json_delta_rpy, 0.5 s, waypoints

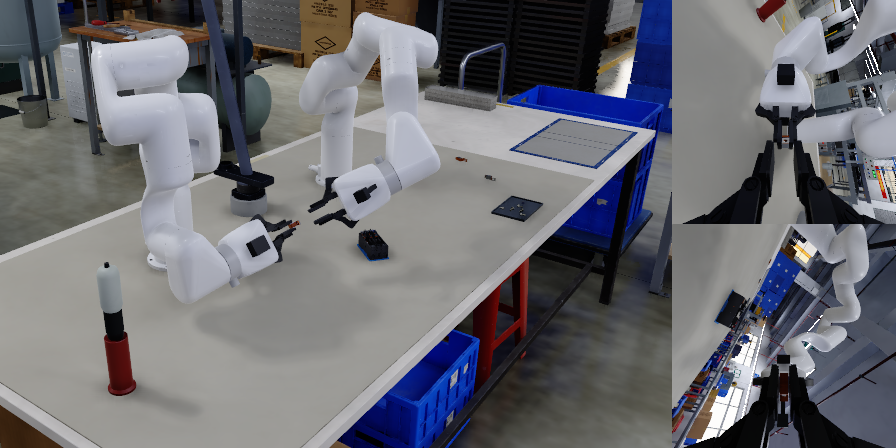R 326 -252 124, 14 98 13, -54 -4 84, 10. L 391 -197 166, -55 -74 -39, -54 -5 84, 21. Camera 1234 -1352 788, -52 75 -41, 82 58 2

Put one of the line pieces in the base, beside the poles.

{"right": {"position": {"x": 0.0, "y": 0.1, "z": 0.1}, "grip": 0.00}, "left": {"position": {"x": -16.3, "y": -21.6, "z": -9.1}, "rotation": {"roll": 0.3, "pitch": -0.5, "yaw": 0.1}}}
